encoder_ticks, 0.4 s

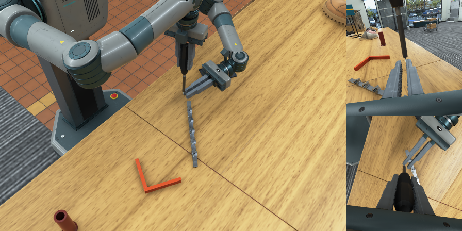R joints 97 6 -79 89 -83 101 -21, 567 75 266, 0 0 -100, 97 26 0, 28. L joints 57 43 -73 80 -27 68 -98, 576 89 107, -26 -96 -13, -96 26 0, 11. Torso joints 639. Base. Camera 1058 -569 1020, -39 47 -79, 76 65 0
3156,2115,1145,3056,1101,3200,1812,28,2695,2532,1213,2964,1743,2823,933,11,639,0,0,2048

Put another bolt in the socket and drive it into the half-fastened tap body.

3141,2120,1117,3027,1084,3172,1772,19,2825,2415,1109,2838,1618,2831,1002,0,638,0,0,2048
